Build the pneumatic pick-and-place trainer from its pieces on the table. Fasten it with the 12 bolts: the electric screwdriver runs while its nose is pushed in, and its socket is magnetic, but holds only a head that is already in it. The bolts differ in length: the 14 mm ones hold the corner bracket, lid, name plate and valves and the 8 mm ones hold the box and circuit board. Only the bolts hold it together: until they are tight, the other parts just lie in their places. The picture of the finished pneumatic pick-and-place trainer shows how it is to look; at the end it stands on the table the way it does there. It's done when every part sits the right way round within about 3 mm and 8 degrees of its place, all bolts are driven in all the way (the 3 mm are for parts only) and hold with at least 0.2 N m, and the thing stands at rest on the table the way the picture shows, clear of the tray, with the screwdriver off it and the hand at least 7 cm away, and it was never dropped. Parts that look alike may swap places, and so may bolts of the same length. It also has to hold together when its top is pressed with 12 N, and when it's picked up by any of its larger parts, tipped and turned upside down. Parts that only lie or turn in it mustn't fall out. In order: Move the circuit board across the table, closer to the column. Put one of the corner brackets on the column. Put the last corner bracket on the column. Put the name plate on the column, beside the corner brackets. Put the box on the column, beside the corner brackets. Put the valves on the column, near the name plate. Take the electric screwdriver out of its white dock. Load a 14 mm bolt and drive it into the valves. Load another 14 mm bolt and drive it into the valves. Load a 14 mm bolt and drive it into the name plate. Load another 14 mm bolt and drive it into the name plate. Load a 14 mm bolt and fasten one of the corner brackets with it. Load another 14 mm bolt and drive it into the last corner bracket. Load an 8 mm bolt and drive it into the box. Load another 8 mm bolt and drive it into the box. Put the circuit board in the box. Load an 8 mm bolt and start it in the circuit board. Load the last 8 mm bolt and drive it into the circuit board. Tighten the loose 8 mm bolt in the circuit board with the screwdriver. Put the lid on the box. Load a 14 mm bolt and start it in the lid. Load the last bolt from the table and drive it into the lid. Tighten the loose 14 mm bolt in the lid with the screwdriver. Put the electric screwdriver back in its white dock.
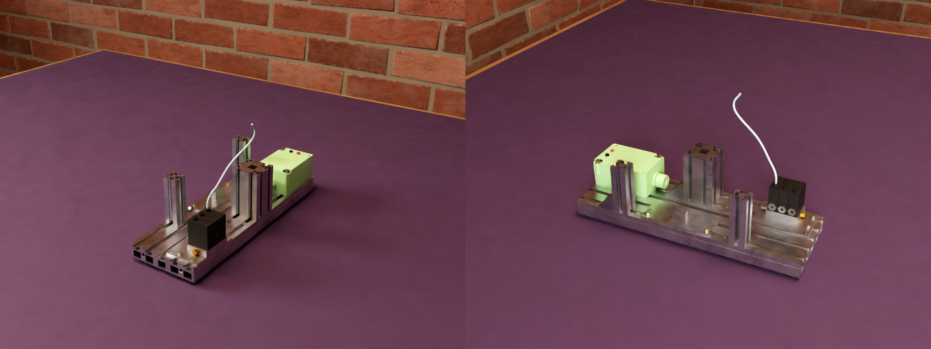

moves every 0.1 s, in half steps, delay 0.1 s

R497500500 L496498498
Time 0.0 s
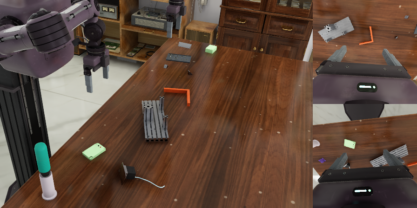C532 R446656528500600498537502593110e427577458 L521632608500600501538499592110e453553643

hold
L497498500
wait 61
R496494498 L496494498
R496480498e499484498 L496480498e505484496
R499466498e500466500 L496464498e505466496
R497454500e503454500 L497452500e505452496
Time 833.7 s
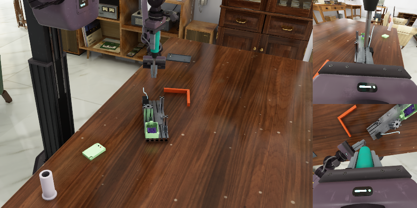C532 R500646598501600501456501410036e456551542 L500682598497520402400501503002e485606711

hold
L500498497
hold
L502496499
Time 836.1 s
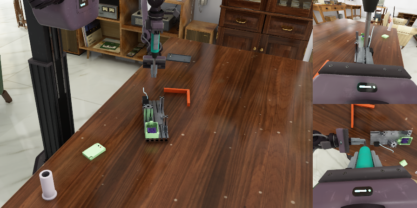C532 R500646599500600501519501402036e455546545 L500682598497520402400501503002e485606712

R497496500500458500500
R496494498500458500500
R496494498501458502500
R496494498501460502500
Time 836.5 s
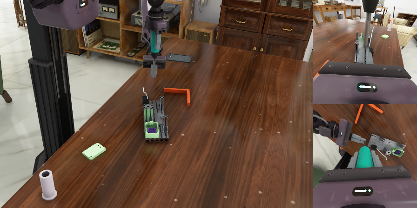C532 R501646599500600501550501413036e454543547 L500682598497520402400501503001e485606711

R496494498500482500500
R497494500500510500500
R497496500500514500500
R497496500500506500500 L497500500
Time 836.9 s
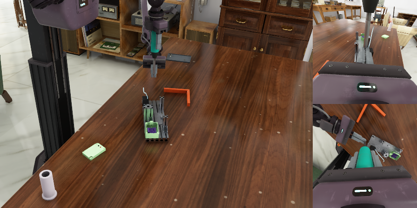C532 R501646599500600501556501417036e454543547 L500682598497520402400501503002e485606711

hold
hold
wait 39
L496498498
L496496498
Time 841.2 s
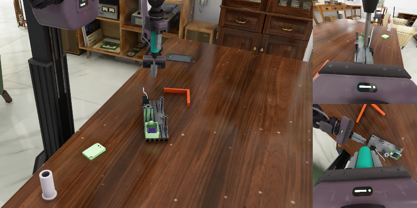C532 R501646599500600501555501417036e454543547 L500682598497520402400501503002e485606712

hold
L499498498500500500514
L499498498500500500510
hold
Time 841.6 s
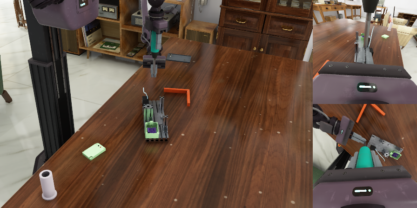C532 R501646599500600500555501417036e454543547 L500681598497520402400501503002e485606712

L496498498
hold
R496496498
hold
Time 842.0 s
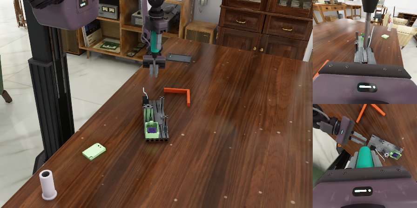C532 R500646599500600501555501417036e454543547 L500681598497520402400501503012e485606712

hold
L498500501
L498504510
R497496497 L498506523500500500497
R497498487500502500500 L501506544504500502507
R494500471500506500500 L504506563511500504500
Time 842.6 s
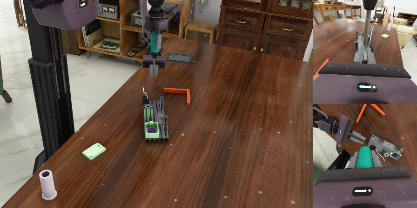C532 R501646599500600501555501417036e454543547 L500682600497520402400501503012e484606713

R493504443500510500500 L511508580521498506500
R495508417502514499500 L516514592529496509500
R493512403502518499500e479502442 L518518598532496512500
R492512399500518500500 L516522599533496511500
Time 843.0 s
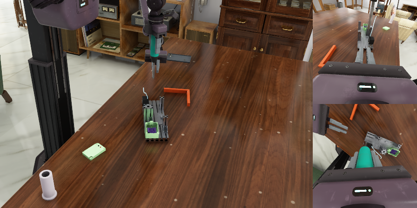C532 R500647587500600501549501413036e451543538 L503685618498534406400496500009e479597722

R494510397498518501500 L518522603533494511500
R495508399500518500500 L520518604533494511500
R493506400500518500500 L520520604535494510500
R494502397500520500500e470526441 L520520604535492510500
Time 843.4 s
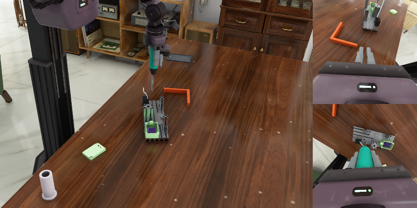C532 R499650565500600501536501407036e445544524 L507690641498556417401487494009e470588730

R494500397499520498500e468538435 L520520604533492508500
R491502397500518500500e466542439 L522518602535490507500
R494510397500518500500 L522516602535490507500
R495520402500518500500e474534464 L522516605535490507500
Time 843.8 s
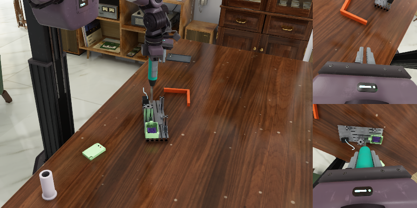C532 R498652542500600501522501402036e436551510 L512695664499575434403484483009e465585733

R493532411497516500500e481546466 L523516607535490507500
R493546424499514498500 L525516605534488505500
R495556449500510500500 L523516604534488505500
R496556474e509548492 L520516604535488504500
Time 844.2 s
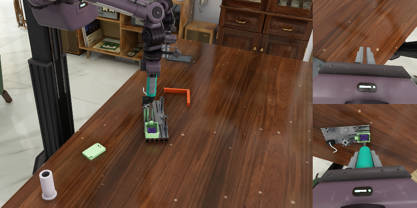C532 R497659522500600501510501400036e431559502 L518699688499590456406484471009e463584734

R498540494 L519514605535488501500
R496524501 L517512606534488503500
R497508503 L516514602533488501500
L517518591531488500500
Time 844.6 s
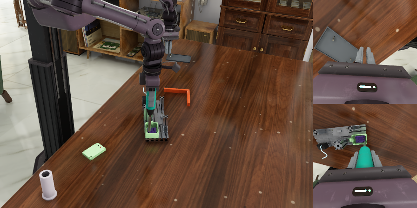C532 R497670519500600501508501400036e432567501 L522702712499598480410491458009e465584733

L515520569524492500500
L509522548516494500500
L504522526
L501518507504500499500
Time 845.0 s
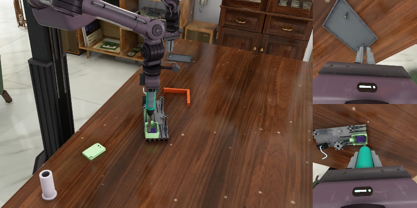C532 R497670519500600501508501400036e432567501 L526707728500600497413498451009e469586731

R496496498 L497508500
L497500497
hold
hold
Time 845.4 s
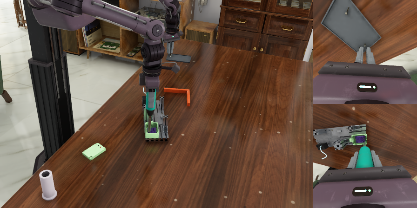C532 R497670519500600501508501400036e432567501 L526710729500600499413500451009e471587729

hold
hold
hold
hold
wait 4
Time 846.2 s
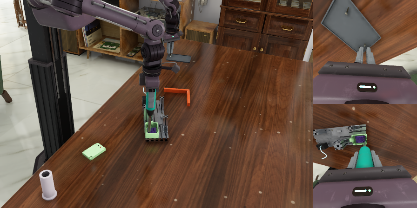C532 R497670519500600501508501400036e432567501 L526710729500600499413500451009e471587729

hold
hold
hold
hold
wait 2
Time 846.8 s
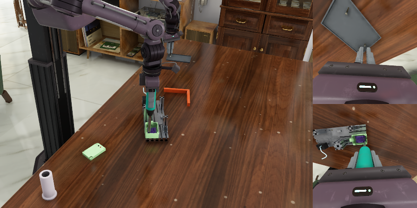C532 R497670519500600501508501400036e432567501 L526710729500600499413500451009e471587729

hold
hold
hold
hold
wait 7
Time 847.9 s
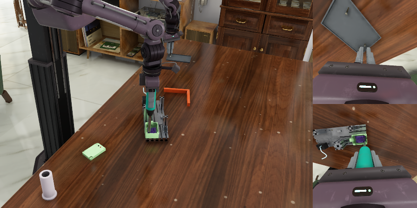C532 R497670519500600501508501400036e432567501 L526710729500600499413500451009e471587729

hold
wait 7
R497498500
R494502500
R494506500
